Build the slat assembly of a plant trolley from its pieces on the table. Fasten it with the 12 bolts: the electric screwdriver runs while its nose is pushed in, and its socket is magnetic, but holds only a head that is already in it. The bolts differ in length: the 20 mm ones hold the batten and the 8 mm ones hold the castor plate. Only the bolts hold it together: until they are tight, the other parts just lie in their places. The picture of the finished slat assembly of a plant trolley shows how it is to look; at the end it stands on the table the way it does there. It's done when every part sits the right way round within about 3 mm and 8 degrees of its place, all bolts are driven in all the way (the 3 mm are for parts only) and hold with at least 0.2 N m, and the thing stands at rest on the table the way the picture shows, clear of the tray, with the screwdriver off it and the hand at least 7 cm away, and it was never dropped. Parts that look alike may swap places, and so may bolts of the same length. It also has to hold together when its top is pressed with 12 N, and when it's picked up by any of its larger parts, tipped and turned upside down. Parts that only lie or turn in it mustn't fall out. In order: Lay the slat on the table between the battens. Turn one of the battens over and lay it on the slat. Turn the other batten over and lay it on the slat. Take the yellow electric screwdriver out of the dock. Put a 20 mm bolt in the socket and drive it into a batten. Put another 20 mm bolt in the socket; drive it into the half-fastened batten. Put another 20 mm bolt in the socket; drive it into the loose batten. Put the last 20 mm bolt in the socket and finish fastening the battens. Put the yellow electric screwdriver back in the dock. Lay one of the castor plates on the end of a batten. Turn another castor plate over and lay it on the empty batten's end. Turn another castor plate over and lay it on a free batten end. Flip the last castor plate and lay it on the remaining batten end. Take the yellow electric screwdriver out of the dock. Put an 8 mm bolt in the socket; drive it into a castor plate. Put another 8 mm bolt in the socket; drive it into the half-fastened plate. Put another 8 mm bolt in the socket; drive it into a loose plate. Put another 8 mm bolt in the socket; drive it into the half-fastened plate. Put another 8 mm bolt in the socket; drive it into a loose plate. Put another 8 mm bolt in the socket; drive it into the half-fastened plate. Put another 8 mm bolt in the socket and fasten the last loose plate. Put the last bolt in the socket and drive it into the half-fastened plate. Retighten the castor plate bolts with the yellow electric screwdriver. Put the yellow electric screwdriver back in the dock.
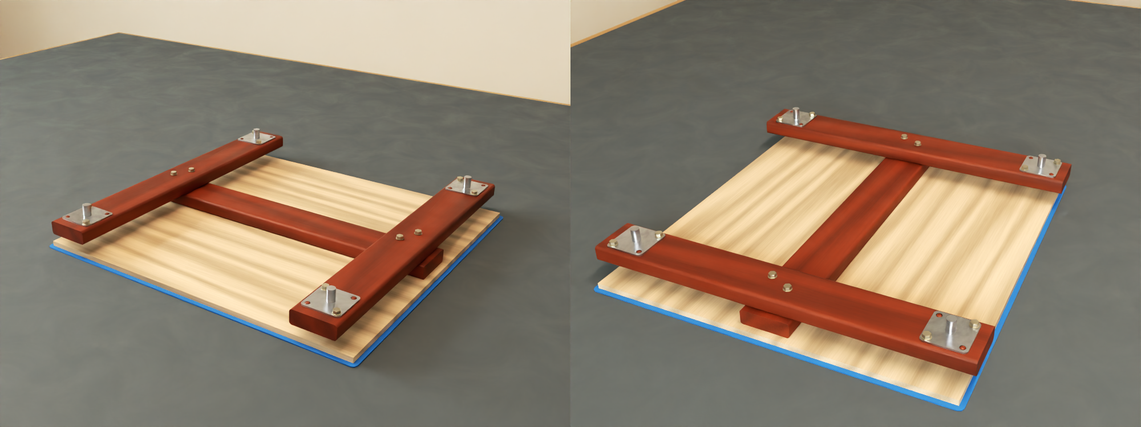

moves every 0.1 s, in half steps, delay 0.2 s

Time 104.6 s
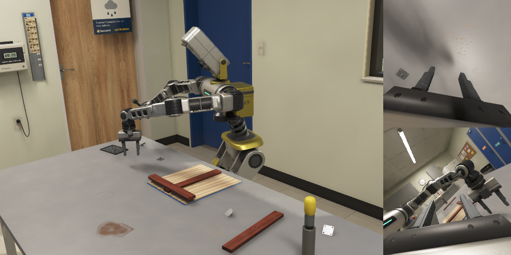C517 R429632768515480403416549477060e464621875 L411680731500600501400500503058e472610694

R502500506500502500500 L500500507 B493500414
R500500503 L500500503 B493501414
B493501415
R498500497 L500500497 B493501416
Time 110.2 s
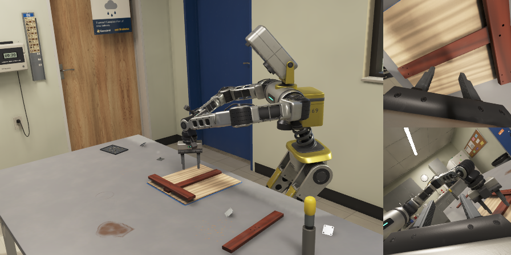C517 R506632712517480404417549475060e544625818 L489680675500600502400500500058e541607629

R499500536500508500500 L487500539500508500500 B498500509
R499502536500508500500 L487502539500510500500
R498500531500508500500 L489500535498508501500
R500500520 L493500525498504501500
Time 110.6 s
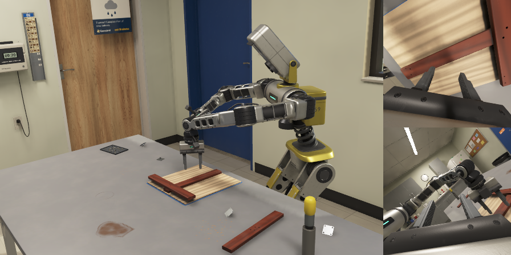C517 R508632714516480403416549476060e544624819 L490680676500600502400500501058e545607631

R501500509500502500500 L497500510500502500500
R501500502 L500500503
hold
hold
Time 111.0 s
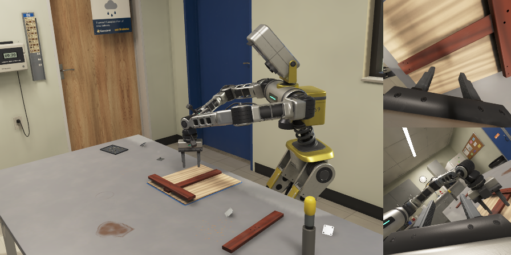C517 R508632717513480403416549479060e547623823 L488680681500600502400500504058e543608636

hold
R500500500
hold
L500500500
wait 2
L504500495
L508500484500502500500
L516500464500506500504
L524498441500510500500
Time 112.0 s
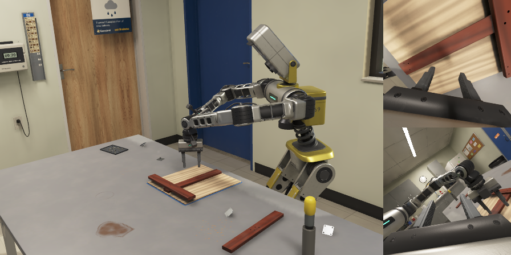C517 R508632718513480403416549479060e547623823 L489680680500600502400500504058e543608636

L531498423500514500500
L538496413500516500500
L540494409500516500500
L542494408500514500500
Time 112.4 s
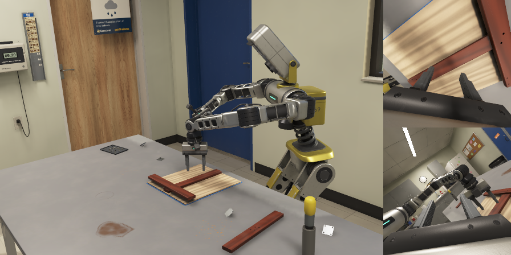C517 R508632718513480403416549479060e547623823 L494680667500600502401500513062e548607625

L542494408499514498500
L541492406499516498500
L539492407500516500500
L541496406500516500500
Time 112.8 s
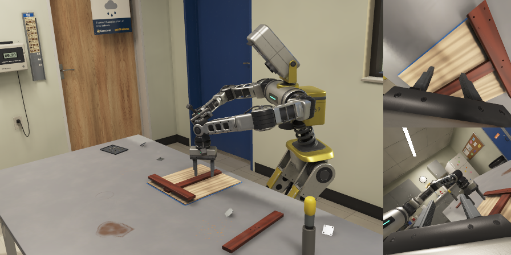C517 R508632718513480403416549479060e547623823 L503678647500600502403500524062e560605609

L541496406499516498505e564494456
L542494405499514498500
L542492408500514500500
L542494408498516501500
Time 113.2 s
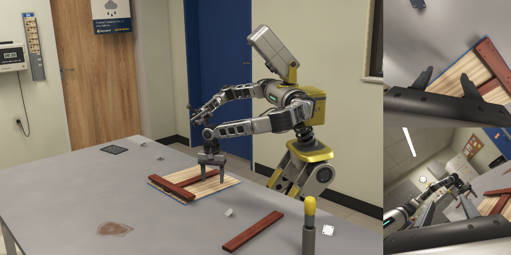C517 R508632717513480403416549479060e547624823 L512677627500600502406499535067e574605598

L539496410497516500500
L537498409499514498500
L538498406500514500500
L539496405500516500500
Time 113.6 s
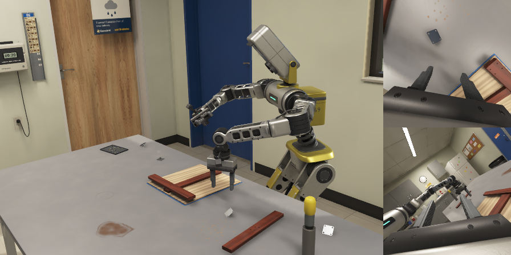C517 R508632718513480403416549479060e547624823 L520676608500600501411500545067e588606591

L539494407499516498500
L539494410499516498500e539498492
L539494410498516501504
L539496407498516501500
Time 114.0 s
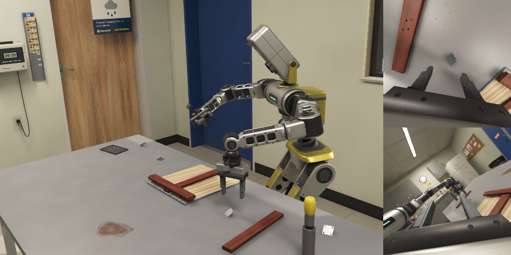C517 R508632718513480403416549479060e547624823 L529675588500600501417500555067e599607588

L541498403500514500500
L542498405500514500500
L540504412500516500500
L534512421497514500500
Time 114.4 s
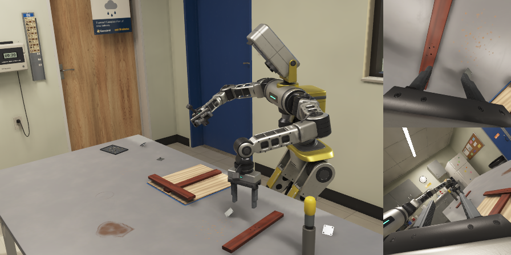C517 R508632718513480403416549479060e547623822 L537674568500600501423499564071e605607587

L524520441497510500500
L512526469499506498503
L503524490500502500500
L500512500498500501496
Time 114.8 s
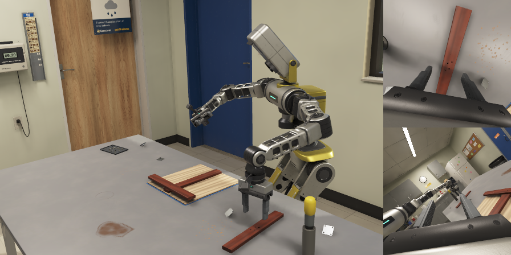C517 R508632717513480403416549479060e547623822 L544677553500600500429500571071e606608587

hold
hold
L500500500
hold
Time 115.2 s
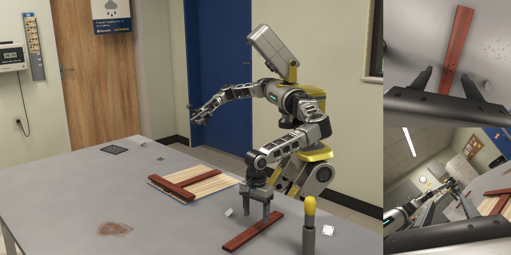C517 R508632718513480403416549479060e547623822 L544679553500600500429500571070e606609587

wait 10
L500502500500500500496
L498510504
L499522508502500499491
L498538514
L499548516
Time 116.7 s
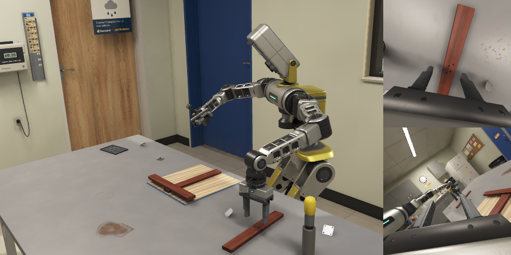C517 R508632718513480403416549479060e547623822 L544681553500600500429500571057e606609587

L498544511
L499536506
L500528503
L500522500500500500503
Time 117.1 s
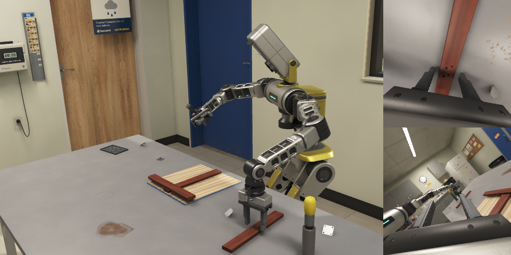C517 R508632717513480403416549479060e547623822 L543690556500600500429500571057e604611587

hold
L500504500500500500497
L500500500500500500460
L500500500500500500460
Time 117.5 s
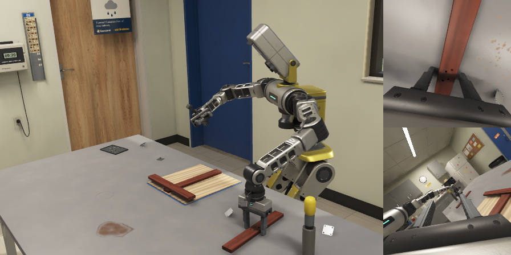C517 R508632717513480403416549479060e547623822 L543694556500600500429500571058e602612587

L500500500500500500490
L500498500500500500490
L500498500500500500490
hold
hold
L500500500
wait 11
R500500500500500497500 L500496500
R504498499506498488500 L500484500
R509496499514496475504 L500470503
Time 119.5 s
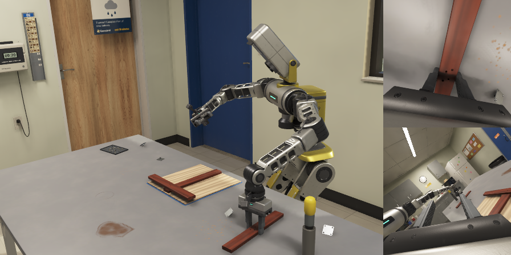C517 R508632717513480403416549479060e547623822 L543694556500600500429500571040e602612587

R515492497524494455500 L499456506
R520490493534492438500 L498448511503500500500
R522486494538496430500 L496450522508502501500
R524486495539500427500 L491458541514506502500
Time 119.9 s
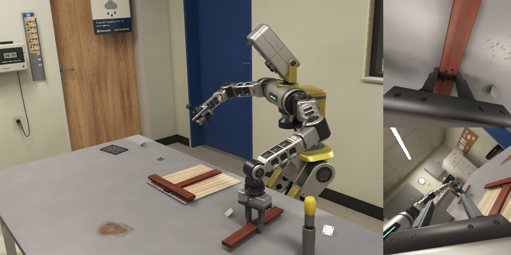C517 R509631717512485402423561481064e548619824 L543689556500600500430500571040e604611587

R524486495539504427500 L483464569522508504500
R522488496536506434500e504426499 L480466591531510505500
R518492497528506450500 L478468602535512507500
R510496497518504467500 L478468605535514507500
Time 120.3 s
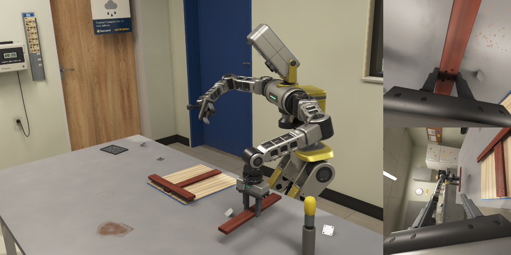C517 R514628716512508401471596505064e549606827 L541679565499599510432491573040e607609587

R504500499510502483500 L478468605535514507500
L476466606536512509500
L477466608535512511500
L476466606535512511500
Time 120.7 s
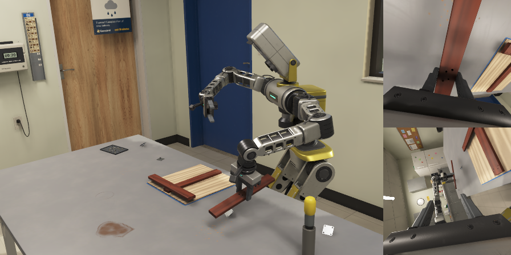C517 R517627715512520403497598520064e550596826 L536672587496594535440470574040e608608587

L475468602535510511500
L475468602535510511500
L475464602534510513500e486496501
L477462601533508515500
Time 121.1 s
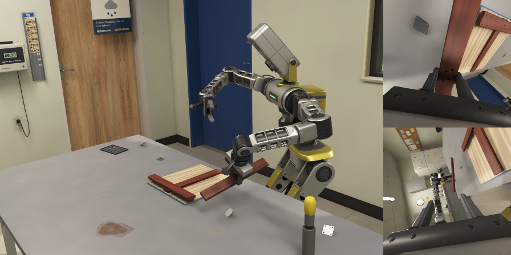C517 R517627715512520403498598520064e550596826 L532665610493581558449447568040e606609587

L477462601533508515500
R500500500 L477462601535508514500
L477462601535508514500e474502504
L479464600535506517500
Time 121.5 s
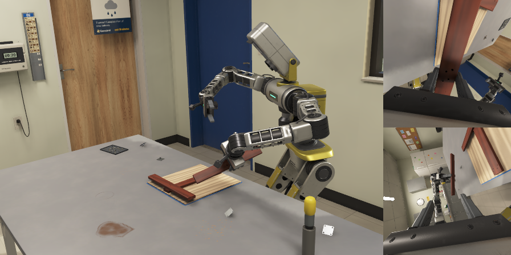C517 R517627715512520403498598520064e550596826 L527657631490564576460427556040e603609587

L477464598535506517500
L476466596533504515500e464512509
L475466598532504516500
L472464597533502518500
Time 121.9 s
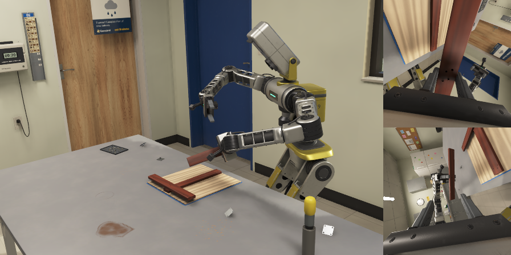C517 R517627715512520403498598520064e549595826 L522649652489542590472412537040e597610588

L475462598535502517500e450524516
L476460596533502518500
L477458598533500518500
L479458597533500518500
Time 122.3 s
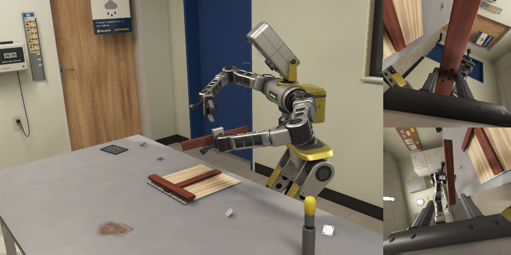C517 R517627715512520403497598520064e550596826 L516641673487517598483403515040e587614592

L480464591532500516500
L482468580529498516500
L486476559523498511500
L491484536515498507500
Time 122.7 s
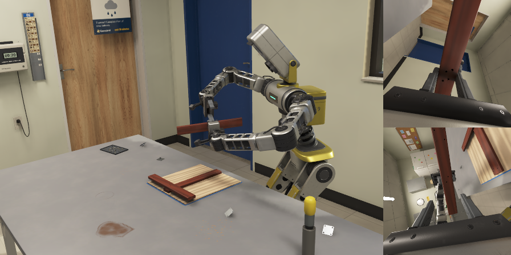C517 R517627715512520403498598520064e550597826 L512633694488492599496400492040e576623598

L495492516
hold
hold
hold
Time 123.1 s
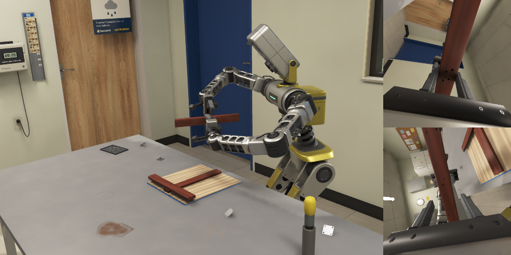C517 R517627715512520403498598520064e550597826 L510629703487480597502402480040e571630603

hold
R502500499499500498503
R503500490
R503502480500500500493
R504506465
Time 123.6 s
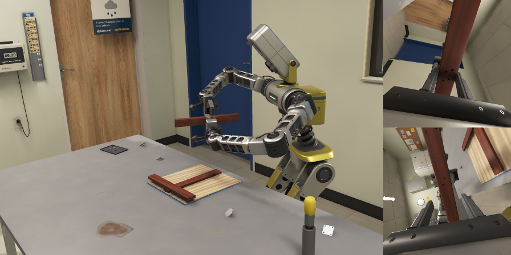C517 R517627715512520403498598520067e550597826 L510629703487480597502402480040e571630603

R507508455500500500493
R506510454e473500470
R505508459500502500500 Le499492498
R504506468
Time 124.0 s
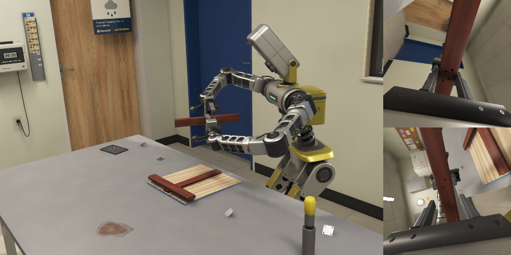C517 R518628709513520403498598520058e546597822 L510629703487480597502402480040e571630603

R504504478
R502504489
L500500500
R500500500
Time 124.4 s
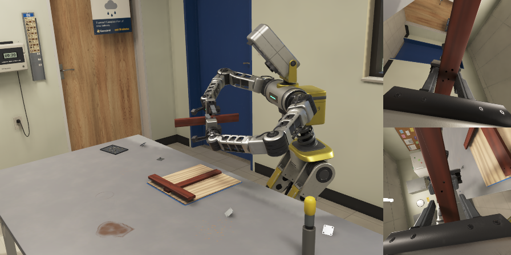C517 R519630701512520403498598520058e542597817 L510629703487480597502402480040e571629603

R500500500500500500460
R500500500500500500460
R500500500500500500460
R500500500500500500490
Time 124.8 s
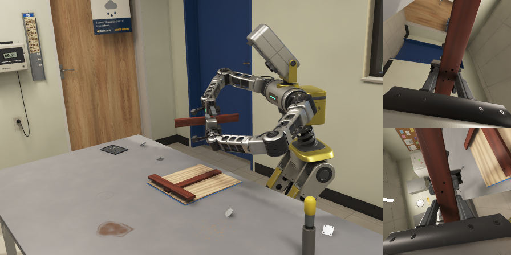C517 R519630701512520403498598520040e541598817 L510629703487480597502402480040e571629603

R500500500500500500490
R500500500500500500490
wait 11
L500500500500500500520
hold
hold
hold
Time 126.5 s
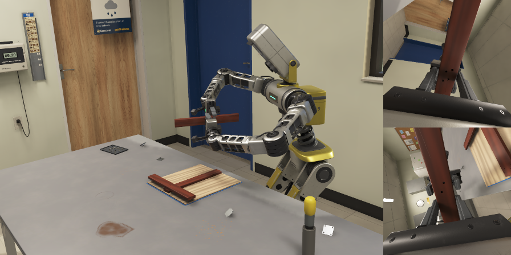C517 R519630701512520403498598520040e541598817 L510629703487480597502402480060e571629603

L501502494
L503504483
L504508465498500501500
L508514450496500505500
L513518439489498513500
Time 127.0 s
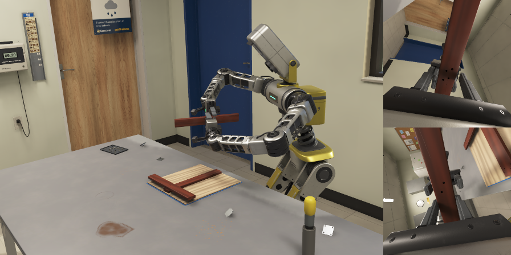C517 R519630701512520403498598520040e541598817 L510630701487480597502402480060e572629602

L519518437478498524500
R499502498502498506500 L522518442466498535500
R498510497506496515500 L525520450456498545500
R494522492514492529500 L526520454450502551500
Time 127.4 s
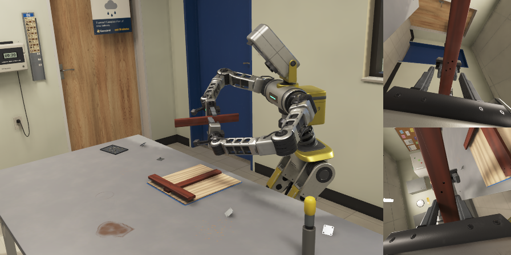C517 R519630701512520403498598520040e541598817 L512633689488487598511401489060e579626597

R488538487524488547500 L526520454450506554500
R483548483530480558500 L526520454449510552500
R481552481532474561500 L528518453449516552500
R483554483535470561500 L526516451449522549500
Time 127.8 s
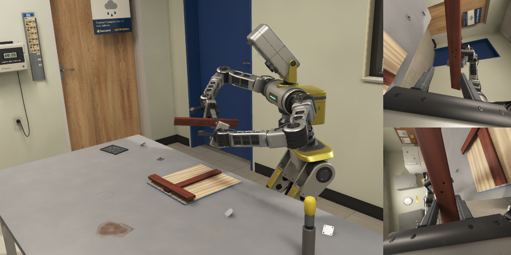C517 R517634699512532406477593529040e539593813 L518637679488517598546414521060e588617592

R483552483535468559500 L526518451450526546500
R483550483534464557500 L525518450449528545500
R481552484534458554500 L526518447450534544500
R481552484535454549500 L526516447452538540500
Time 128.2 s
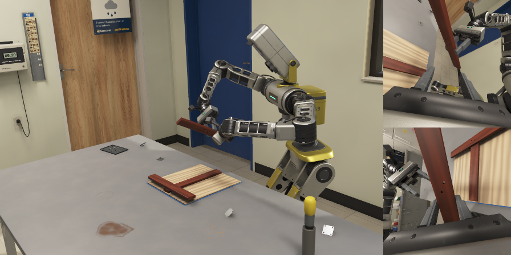C517 R514646695511559420433564538040e535583799 L523641669489548587577448538060e594612589

R482552486536452546500 L526516447453540534500
R484550485535450541500e498482405 L521512455458536528500
R483550487537446537500 L516508468468528521500e506486498
R482550486536444533500e496518416 L510506480481518511500
